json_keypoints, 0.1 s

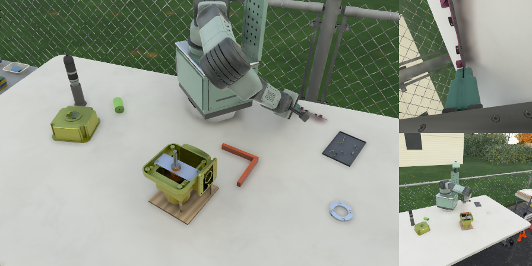R -265 169 30, -75 -34 -57, 52 24 -82, 1. Camera 514 995 810, -32 -69 -65, -91 42 0
{"arm": {"points": [-175.6, 209.9, 98.2, -270.6, 166.8, 38.0, -259.9, 171.7, 21.1]}}

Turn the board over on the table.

{"arm": {"points": [-176.1, 210.1, 96.5, -271.7, 166.6, 37.3, -259.7, 172.2, 18.3]}}
